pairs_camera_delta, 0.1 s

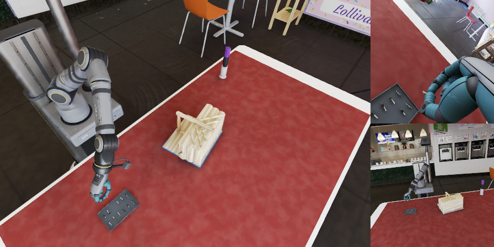R -294 269 803, 7 69 72, -50 65 -57, 0, tips 15 34 90, 16 44 92, 5 37 59. Base. Camera 946, 1 -61 -79

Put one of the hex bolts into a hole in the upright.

position x=+2 y=-13 z=-20 rotation rx=+1.8 ry=-4.0 rz=-0.1 grip=+1 thumb thumb_x=+0 thumb_y=+1 thumb_z=-1 index index_x=+0 index_y=+0 index_z=-1 middle middle_x=+0 middle_y=+0 middle_z=+0
